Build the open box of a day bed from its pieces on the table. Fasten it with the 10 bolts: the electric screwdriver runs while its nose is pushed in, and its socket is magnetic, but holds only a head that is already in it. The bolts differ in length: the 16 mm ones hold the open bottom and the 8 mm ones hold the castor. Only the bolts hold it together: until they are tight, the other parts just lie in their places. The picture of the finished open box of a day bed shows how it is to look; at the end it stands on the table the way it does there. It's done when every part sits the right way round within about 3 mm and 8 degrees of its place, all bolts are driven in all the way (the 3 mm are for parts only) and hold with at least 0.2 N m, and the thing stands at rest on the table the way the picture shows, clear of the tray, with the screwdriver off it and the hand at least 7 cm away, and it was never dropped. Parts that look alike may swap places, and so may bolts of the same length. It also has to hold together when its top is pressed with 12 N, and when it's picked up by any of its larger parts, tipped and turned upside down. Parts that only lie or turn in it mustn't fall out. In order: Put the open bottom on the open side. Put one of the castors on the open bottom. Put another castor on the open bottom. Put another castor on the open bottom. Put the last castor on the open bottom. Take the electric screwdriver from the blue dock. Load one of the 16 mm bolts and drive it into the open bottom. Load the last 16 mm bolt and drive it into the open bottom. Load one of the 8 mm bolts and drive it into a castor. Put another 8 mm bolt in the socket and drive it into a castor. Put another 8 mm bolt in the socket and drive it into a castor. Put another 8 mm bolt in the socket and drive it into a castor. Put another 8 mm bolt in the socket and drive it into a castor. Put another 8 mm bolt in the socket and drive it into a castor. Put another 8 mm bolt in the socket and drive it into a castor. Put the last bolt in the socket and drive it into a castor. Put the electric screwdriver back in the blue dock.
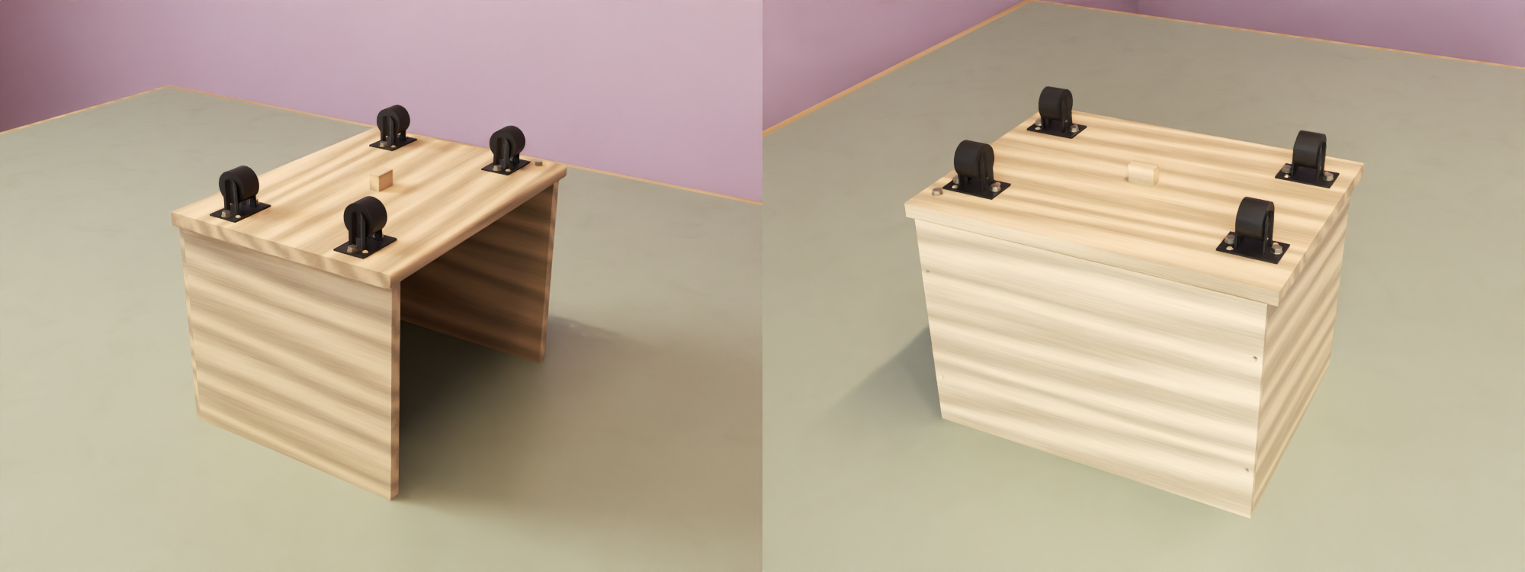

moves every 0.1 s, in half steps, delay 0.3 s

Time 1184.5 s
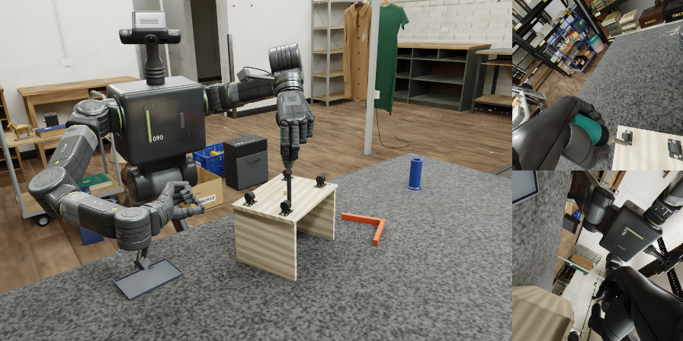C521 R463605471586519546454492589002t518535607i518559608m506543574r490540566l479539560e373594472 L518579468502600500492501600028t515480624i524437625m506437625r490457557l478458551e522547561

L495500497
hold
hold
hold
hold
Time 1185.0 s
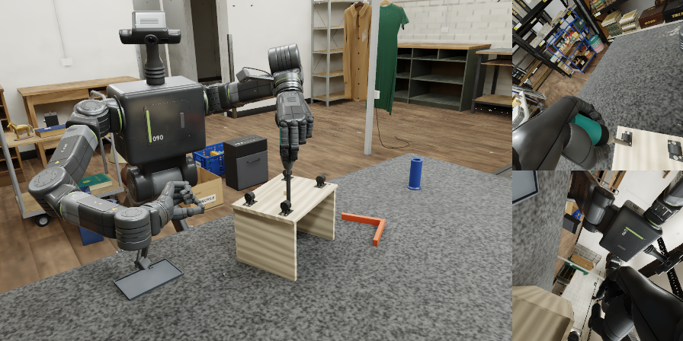C521 R463605471586519546454492589002t518535607i518559608m506543574r490540566l479539560e373594472 L518580468502600500492501600028t515480624i524437625m506437625r490457557l478458551e522547560

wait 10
L499496504
L499498504
L499500504
L500502502
L500502502
L500502502
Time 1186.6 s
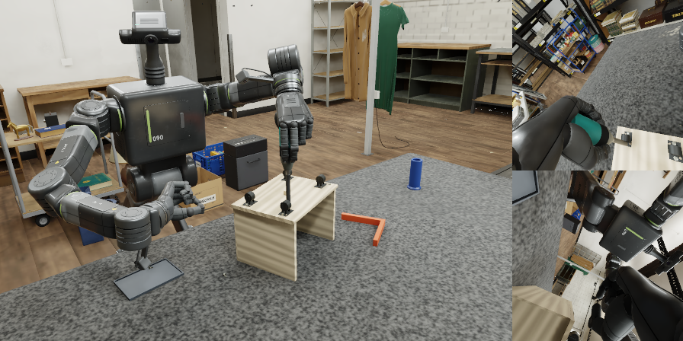C521 R463605471586519546454492589002t518535607i518559608m506543574r490540566l479539560e373594472 L518580468502600500492501600028t515480624i524437625m506437625r490457557l478458551e522547560

L499504504
L499506504
L499506504
L499496504
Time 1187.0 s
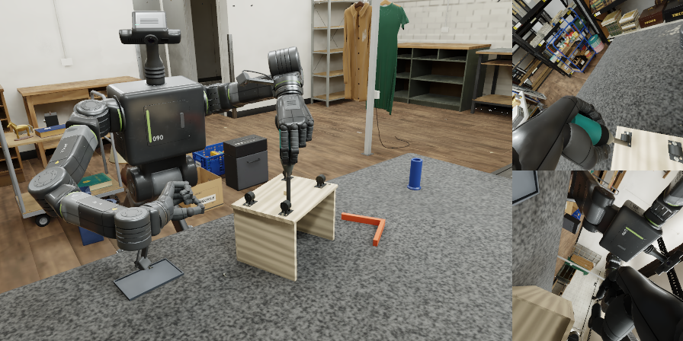C521 R463605471586519546454492589002t518535607i518559608m506543574r490540566l479539560e373594472 L518581468502600500492501600028t515480624i524437625m506437625r490457557l478458551e522548560

hold
L500496502
hold
hold
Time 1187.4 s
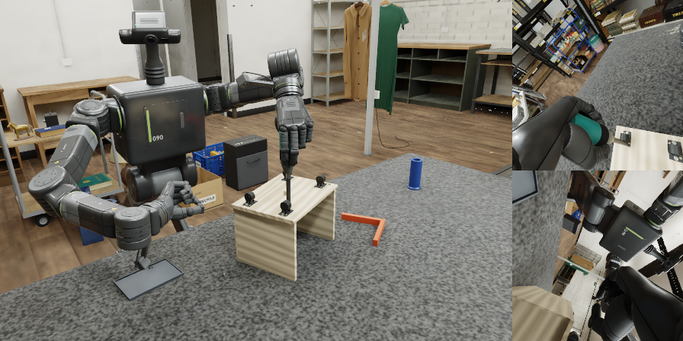C521 R463605471586519546454493589002t518535607i518559608m506543574r490540566l479539560e373594472 L518582468502600499492501600028t515479624i524437625m506437625r490457557l478458551e522548561

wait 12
L498500502
L498504502
L499508504
hold
Lt501475493
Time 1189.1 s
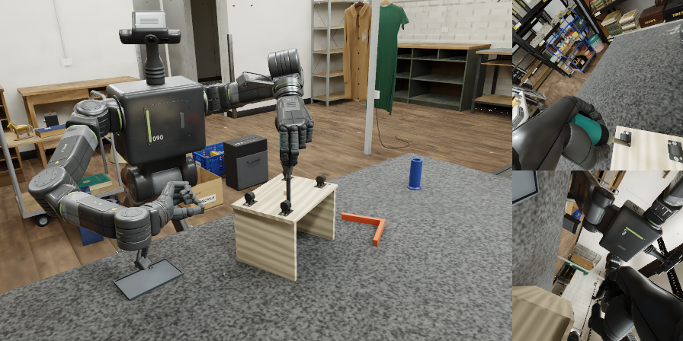C521 R463605471586519546454492589002t518535607i518559608m506543574r490540566l479539560e373594472 L518582468502600499492501600028t515479624i523437625m506437625r490457557l478458551e522548560

L500506502
hold
hold
Le500526492
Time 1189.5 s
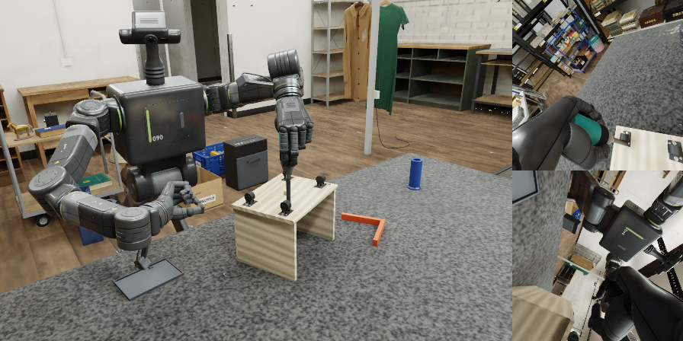C521 R463605471586519546454492589002t518535607i518559608m506543574r490540566l479539560e373594472 L518582468502600499492501600028t515479624i523437625m506437625r490457557l478458551e522549561

L500506502
L500508502
L500506502
hold
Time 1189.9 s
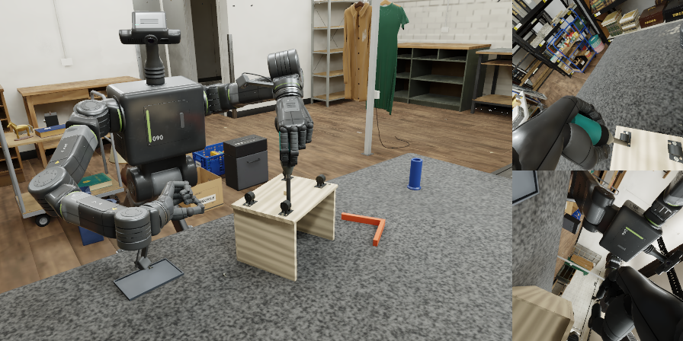C521 R463605471586519546454493589002t518535607i518559608m506543574r490540566l479539560e373594472 L518582468502600499492501600028t515479624i523437625m506437625r490457557l478458551e522550560

hold
L501508504
hold
L501508504500498500500
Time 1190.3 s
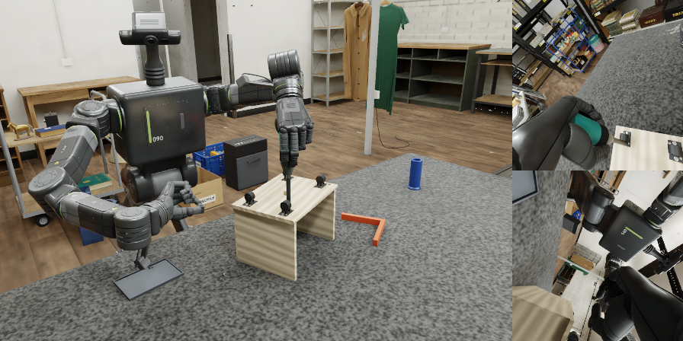C521 R462604471586519546454493589002t518535607i518559608m506543574r490540566l479539560e373594472 L518583468502600499492501600028t515479624i523437625m506437625r490457557l478458551e522552560

hold
L500508502
L500508502
hold
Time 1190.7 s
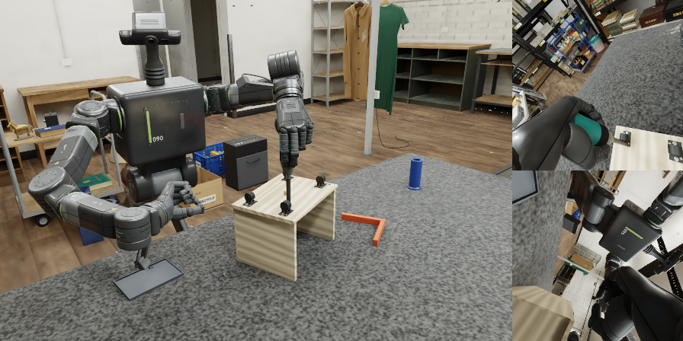C521 R463605471586519546454492589002t518535607i518559608m506543574r490540566l479539560e373594472 L518583468502600499491501600028t515479624i523437625m506437625r490457557l478458551e523552560

hold
hold
L500508502
hold
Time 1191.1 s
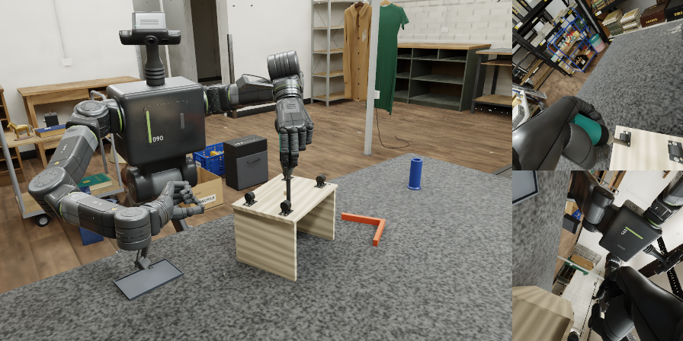C521 R463605471586519546454493589002t518535607i518559608m506543574r490540566l479539560e373594472 L518583468502600499491501600028t515479624i523437625m506437625r490457557l478458551e523552560

hold
L501508504
hold
hold
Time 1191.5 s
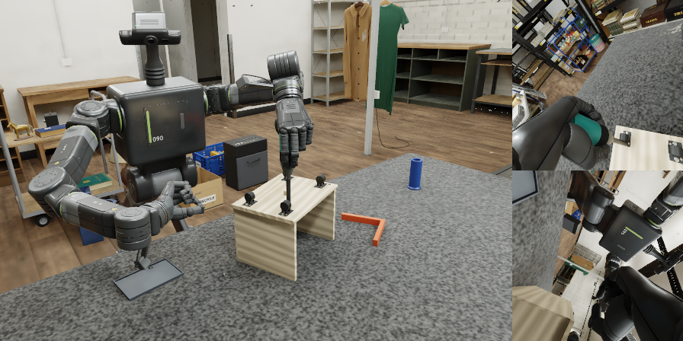C521 R463605471586519546454493589002t518535607i518559608m506543574r490540566l479539560e373594472 L518583468502600499491501600028t515479624i523437625m506437625r490457557l478458551e523552560

L500508502
hold
hold
hold
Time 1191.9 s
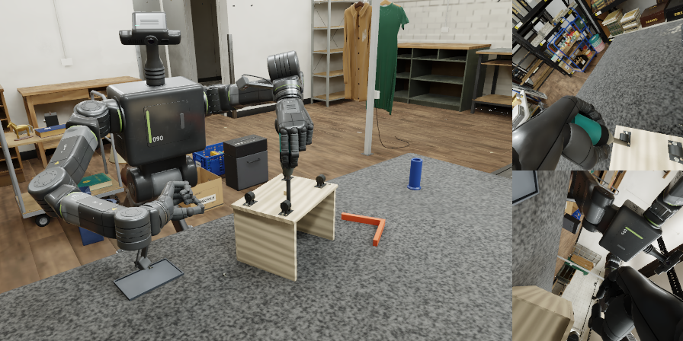C521 R463605471586519546454493589002t518535607i518559608m506543574r490540566l479539560e373594472 L518583468502600499491501600028t515479624i524437625m506437625r490457557l478458551e523552560

L498510502
hold
hold
L501508504
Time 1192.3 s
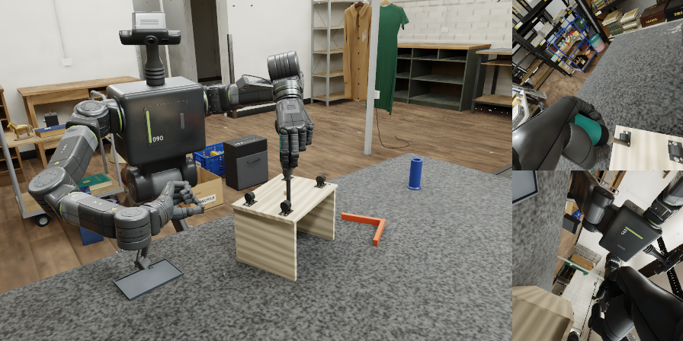C521 R463605471586519546454493589002t518535607i518559608m506543574r490540566l479539560e373594472 L518583468502600499491501600028t515479624i523437625m506437625r490457557l478458551e523552560

hold
hold
hold
L500510502
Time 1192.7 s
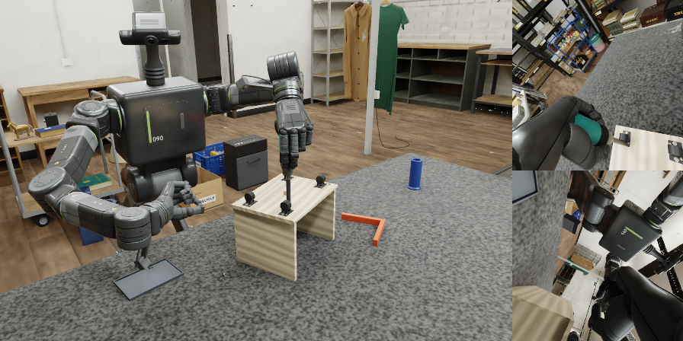C521 R463605471586519546454493589002t518535607i518559608m506543574r490540566l479539560e373594472 L518584468502600499491501600028t515479624i524437625m506437625r490457557l478458551e523552560

hold
hold
hold
hold
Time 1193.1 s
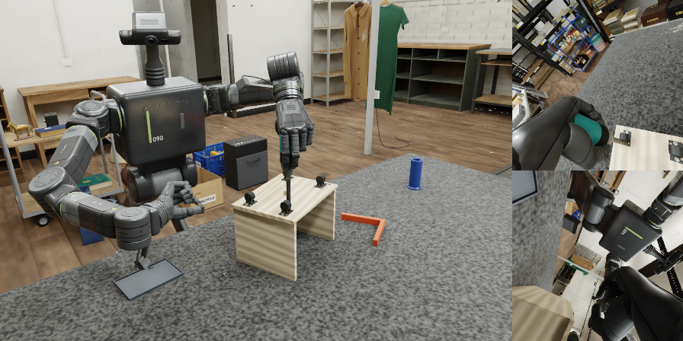C521 R463604471586519546454493589002t518535607i518559608m506543574r490540566l479539560e373594472 L518584468502600499491501600028t515480624i523437625m506437625r490457556l478458551e523552560

hold
hold
hold
hold
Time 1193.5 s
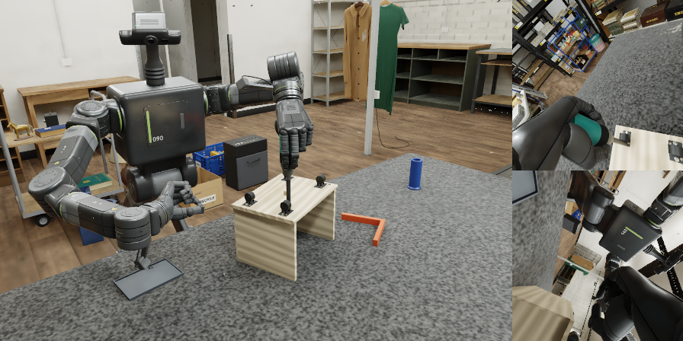C521 R462605471586519546454493589002t518535607i518559608m506543574r490540566l479539560e373594472 L518584468502600499491501600028t515480624i523437625m506437625r490457556l478458551e523552560

hold
hold
hold
L500506502
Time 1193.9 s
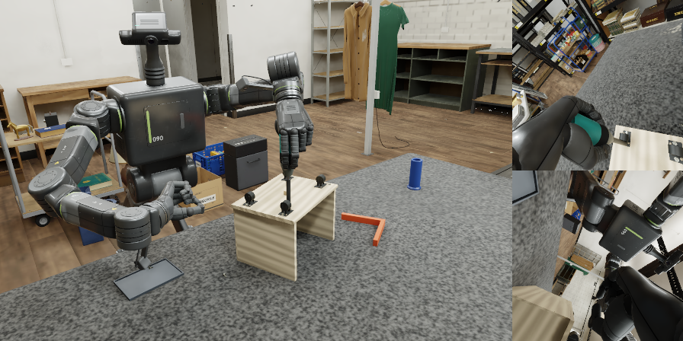C521 R463605471586519546454493589002t518535607i518559608m506543574r490540566l479539560e373594472 L518584468502600499491501600028t515480624i523437625m506437625r490457556l478458551e523552560

L502500502
L502494502
L504490501
L504488501
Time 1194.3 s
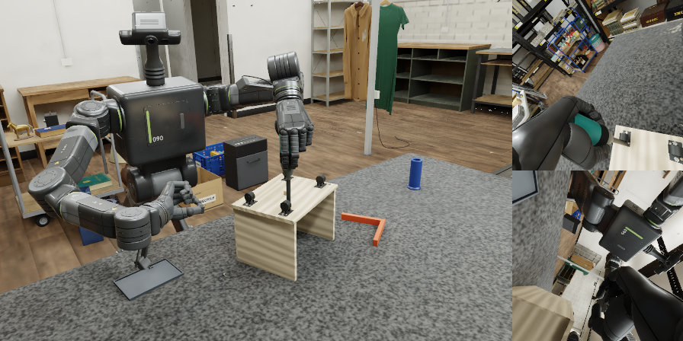C521 R463605471586519546454493589002t518535607i518559608m506543574r490540566l479539560e373594472 L518584468502600499491501600028t515480624i523437625m506437625r489457556l478458551e523552560

L502488502r500500499
hold
hold
hold
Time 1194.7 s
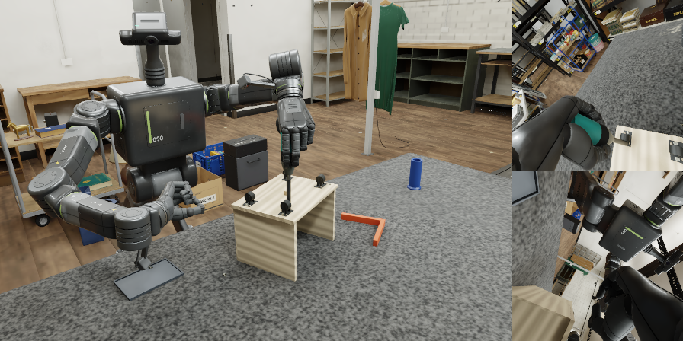C521 R463605471586519546454492589002t518535607i518559608m506543574r490540566l479539560e373595472 L518583467502600500491500600028t515480624i524437625m506437625r489457557l478458551e522552559

Lt500474493
hold
hold
hold
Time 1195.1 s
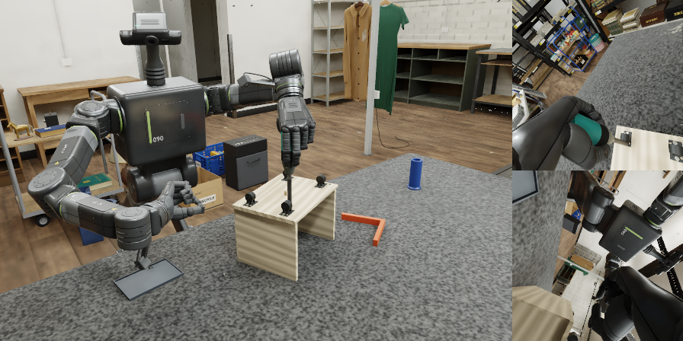C521 R463604471586519546454493589002t518535607i518559608m506543574r490540566l479539560e372594472 L518582467502600499491501600028t515480624i524437625m506437625r489457556l478458551e522551559

hold
hold
hold
hold
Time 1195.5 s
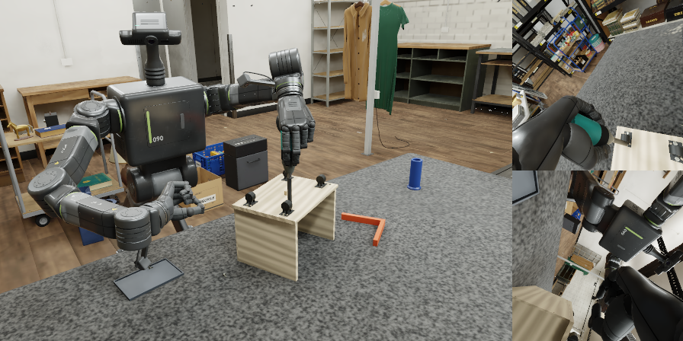C521 R463605471586519546454492589002t518535607i518559608m506543574r490540566l479539560e373594472 L518582467502600499491501600028t515480624i524437625m506437625r489457556l478458551e522551559

Lm500510496
hold
hold
hold
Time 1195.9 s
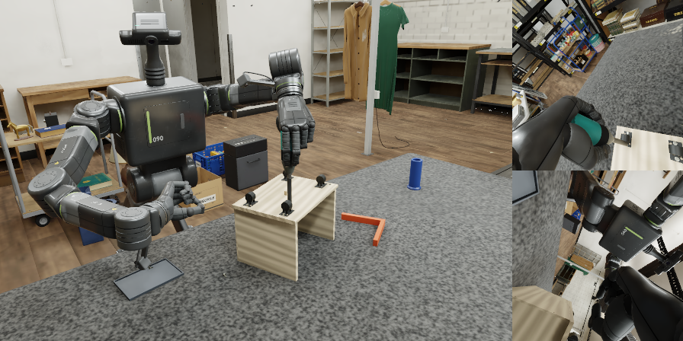C521 R463605471586519546454492589002t518535607i518559608m506543574r490540566l479539560e373594472 L518582467502600499491501600028t515480624i524437625m506437625r489457556l478458551e522551559

hold
hold
hold
hold
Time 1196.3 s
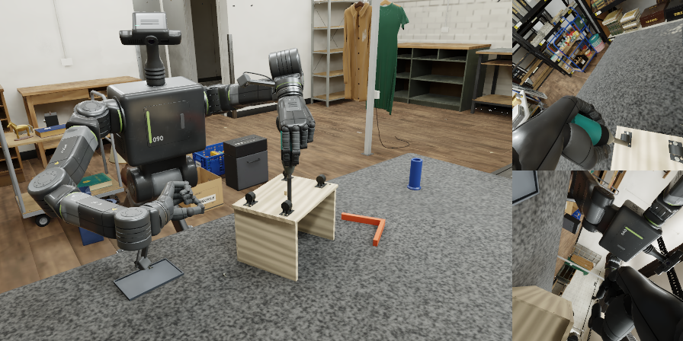C521 R463605471586519546454492589002t518535607i518559608m506543574r490540566l479539560e373594472 L518582467502600499491501600028t515480624i524437625m507437625r489457556l478458551e522551559

hold
L501492504
L504488507
L504478509
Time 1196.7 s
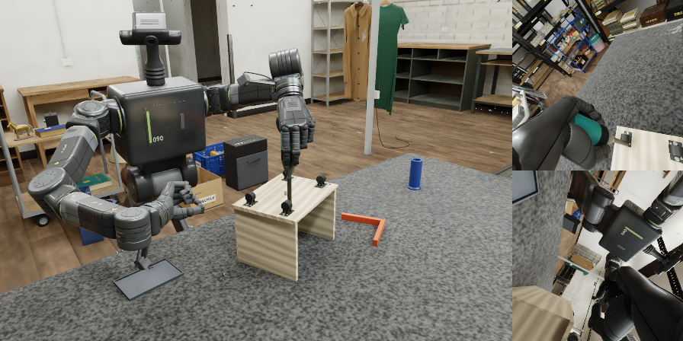C521 R463605471586519546454492589002t518535607i518559608m506543574r490540566l479539560e373594472 L518582467502600499491501600028t515480624i524437625m507437625r489457556l478458551e522551559

L502466508
L499458504
L499458504
L499468504
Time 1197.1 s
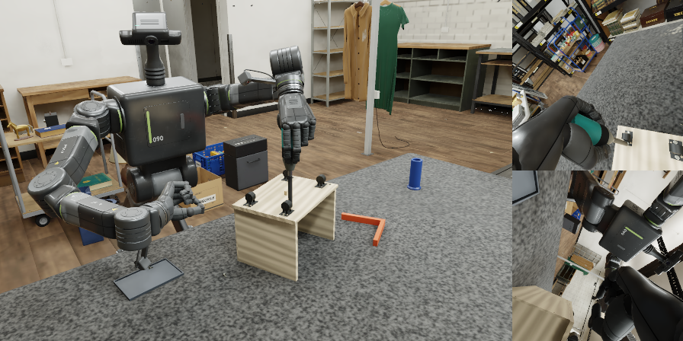C521 R463605471586519546454492589002t518535607i518559608m506543574r490540566l479539560e373594472 L519580468502600499491501600028t515480624i524437625m507437625r489457556l478458551e522551560

L499480504
hold
hold
hold
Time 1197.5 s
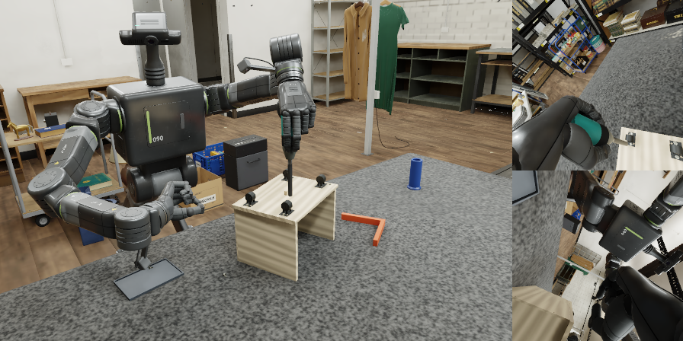C521 R463605471586519546454492589002t518535607i518559608m506543574r490540566l479539560e373594472 L519574468502600499491501600028t515480624i524437625m507437625r489457556l478458551e520547559

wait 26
Li498511497
hold
hold
Li498511496
hold
hold
hold
hold
hold
hold
hold
hold
hold
hold
R498498502500500502500t500502500i500498500
R493502504498502511500t500502499i500497499l500500499
R484510504499506523500t500504498i500495498m500500497r500500497l501500498
R472520504497512542500t500505497i501494497l501500497
R462528506497518558500t501505498m500500497r500500497
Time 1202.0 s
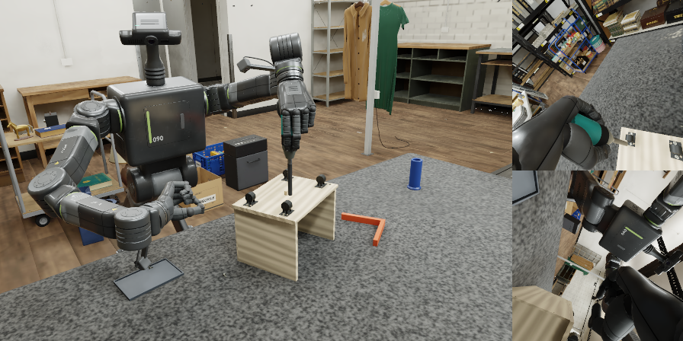C521 R463605471586519546454492589001t518535607i518559608m506543574r490540566l479539560e373594472 L519573468502600499491501600028t515480624i523437625m507437625r489457556l478458551e520547559

R456534506495524569500i501497498m500500497r500500497l501500497
R452540507496528573500t500503499i500498499m500500497r500500497
R452544507496532575500t500503499i500497499m500500497r500500497l500500498
R453544509498536572500m500500497r500501497l500500498
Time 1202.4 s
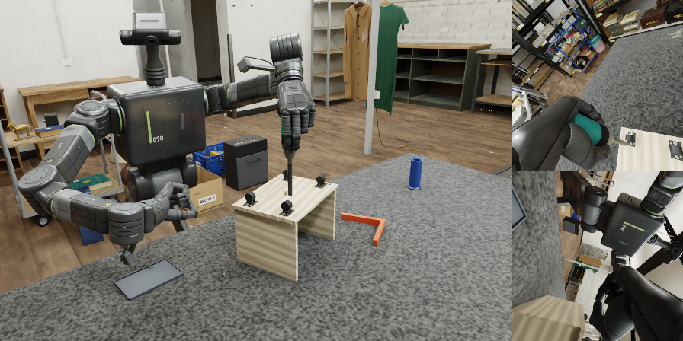C521 R458609471582541540463483592000t518540604i519553606m506543571r490540563l479539557e366592471 L519573468502600499491501600028t515480624i523437625m507437625r489457556l478458551e520547559

R451546509497540568500t500503499m500500497l500501498
R448550508497544566500t500504499i500497499m500500497r500501497l500501498
R450552505496548562500m500501498r500501498
R450556505497552558500i501496499m500501498l500501499e461472509
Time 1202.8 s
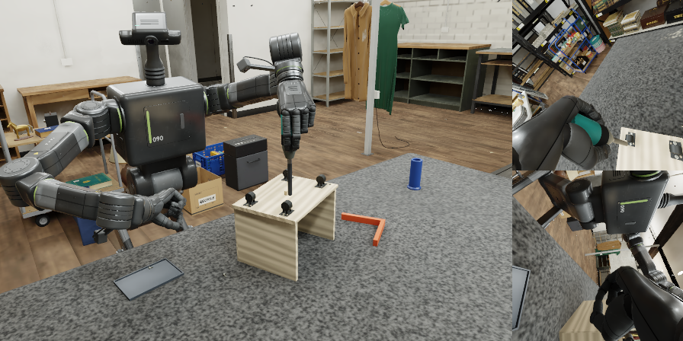C521 R449620471560576524494475597000t518541604i519552606m506543567r490540559l479539554e355585470 L519573468502600499491501600028t515480624i523437625m507437625r489457556l478458551e520547559

R450558505498556554500r500501499l500501499
R450558505498558548500t501504498m500501499r500501499l500501499
R452556505499556541500t501505498i501496498l500501499
R456550504497550533500r499501499
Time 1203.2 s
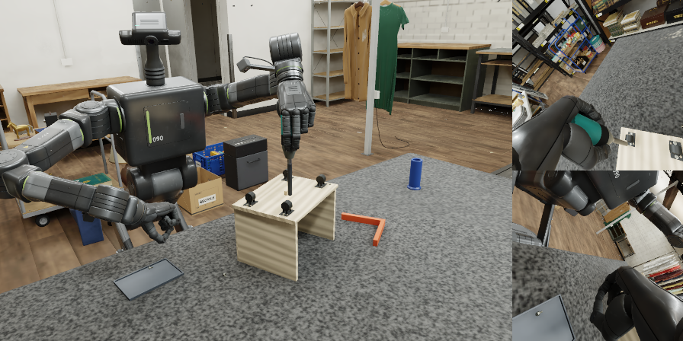C521 R438632470528596508533482593000t518541605i519552606m506544564r490542557l479540552e347580472 L519573468502600499491501600028t515480624i523437625m507437625r489457556l478458551e520547559

R468540503497538523500
R480530504499524513500i500495498
R491524504499512506500 L501494504
R495520503
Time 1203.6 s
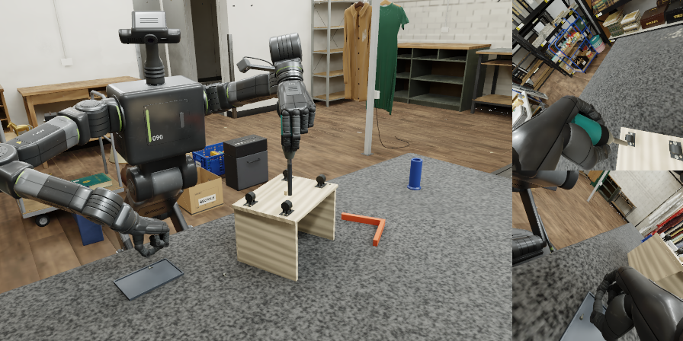C521 R427644470502600502567497574000t518541606i520552607m506545563r490542556l478541551e339578474 L519574468502600499491501600028t515480624i523437625m507437625r489457556l478458551e520547559

R498514502
R500506502t500506497
Rt501506497
hold
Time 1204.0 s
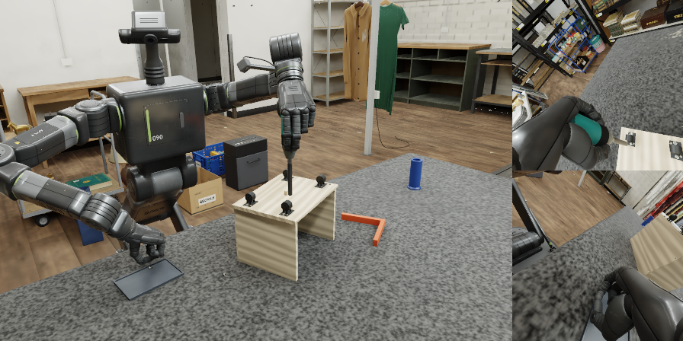C521 R424649470495600502575502566000t518541606i520552607m506545563r489543556l478542551e337578475 L519573468502600499491501600028t515480624i523437625m507437625r489457556l478458551e520547559

R500498502i500495497
hold
hold
hold
R500498502
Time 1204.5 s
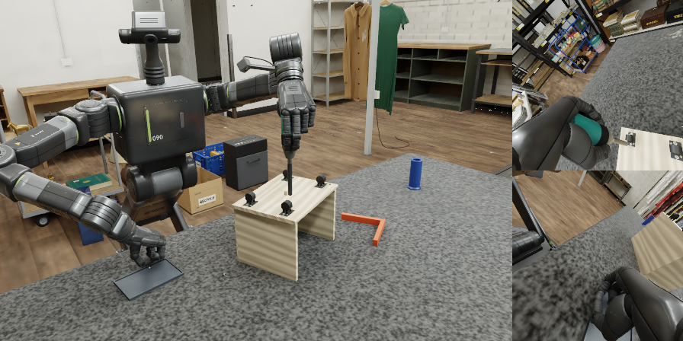C521 R424651470496600501575502566000t518541606i519552607m506545563r489543556l478542551e338579475 L519573468502600499491501600028t515480624i523437625m507437625r489457556l478458551e520547559

R503500497
R505502495
R506502492
R507502494
R508504492
R508504492
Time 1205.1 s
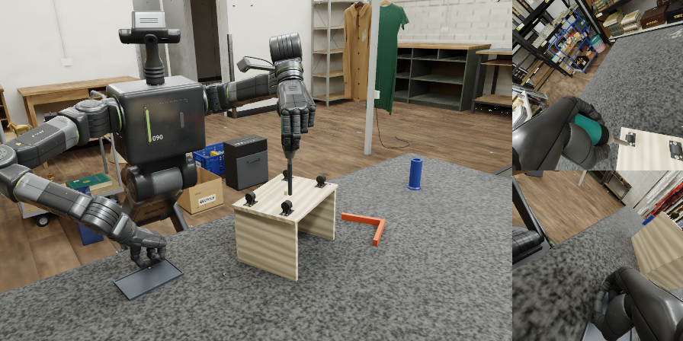C521 R425651469496600501575502566000t518541606i519552607m506545563r489543556l478542551e338579475 L519573468502600499491501600028t515480624i523437625m507437625r489457556l478458551e520547559

R509502494
R507498494
R507496494
R509498494
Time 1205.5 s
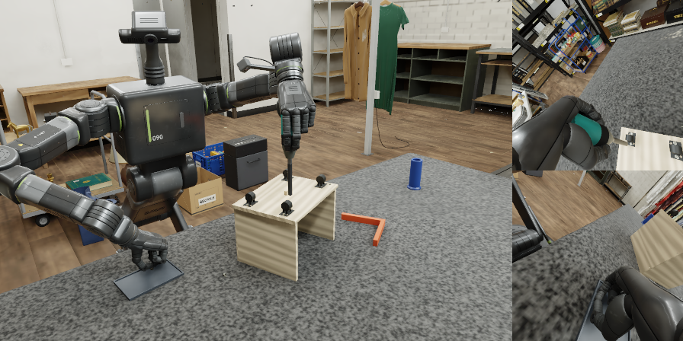C521 R426652468495600502575502566000t518541606i519552607m506545563r489543556l478542551e340580474 L519573468502600499491501600028t515480624i523437625m507437625r489457556l478458551e520547559

R511498493
R509498494
R509498494
R508498492
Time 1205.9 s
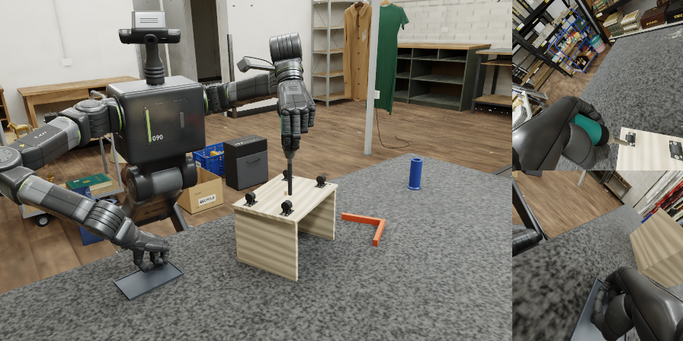C521 R427652466496600502575502566000t518541606i519552607m506545563r489543556l478542551e342580473 L519573468502600499491501600028t515480624i523437625m507437625r489457556l478458551e520547559

R509498494
R505494497
R502492502
R498488502 Lt500474493
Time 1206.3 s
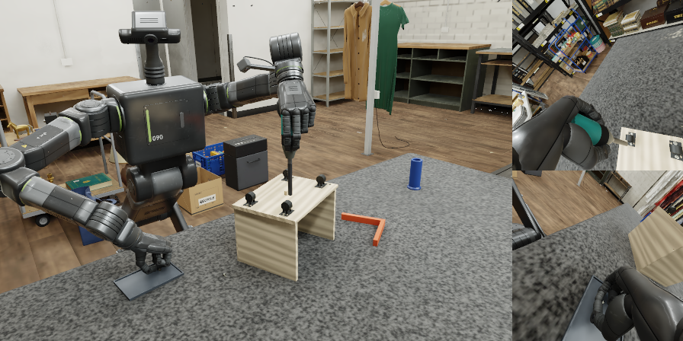C521 R429652464496600502575502566000t518541606i519552607m506545563r489543556l478542551e344580473 L519573468502600499491501600028t515480624i523437625m507437625r489457556l478458551e520547559

R497488505
R499488504
hold
hold
